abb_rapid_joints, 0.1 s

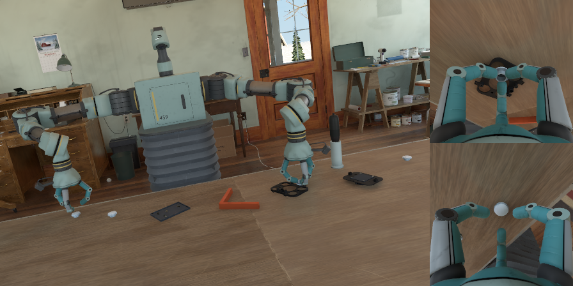R joints 96 79 -113 121 -124 89 16, 353 -411 795, -1 0 -100, -100 0 1, 44, tips 0 -30 133, 26 15 132, -26 15 132. L joints 77 55 -84 86 -129 101 -2, 522 381 790, 0 0 -100, 100 -3 0, 17, tips 0 16 132, 14 -8 132, -15 -8 132. Torso joints 287. Base. Camera 1582 12 1247, -97 9 -24, 13 98 -15
T_ROB_R: MoveAbsJ [95.9,79.4,-112.9,121.2,-124.0,89.0,16.3], vmax, fine, tool0;
T_ROB_R: g_MoveTo 43.8;
T_ROB_R: Set_thumb [0.0,-30.1,132.7];
T_ROB_R: Set_index [25.6,15.0,132.1];
T_ROB_R: Set_middle [-25.8,15.2,132.3];
T_ROB_L: MoveAbsJ [76.6,55.2,-84.4,86.4,-128.6,101.1,-1.6], vmax, fine, tool0;
T_ROB_L: g_MoveTo 17.0;
T_ROB_L: Set_thumb [0.0,16.2,131.6];
T_ROB_L: Set_index [14.3,-8.1,132.3];
T_ROB_L: Set_middle [-15.0,-7.6,131.9];
Set_torso [286.9];
Set_base [0.0,0.0,0.0];

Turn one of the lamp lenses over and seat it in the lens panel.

T_ROB_R: g_MoveTo 43.5;
T_ROB_R: Set_thumb [0.0,-29.4,132.6];
T_ROB_R: Set_index [25.2,14.7,132.1];
T_ROB_R: Set_middle [-26.2,15.4,132.2];
T_ROB_L: g_MoveTo 13.9;
T_ROB_L: Set_thumb [0.0,15.3,130.9];
T_ROB_L: Set_index [13.5,-8.1,131.4];
T_ROB_L: Set_middle [-13.2,-6.7,130.9];
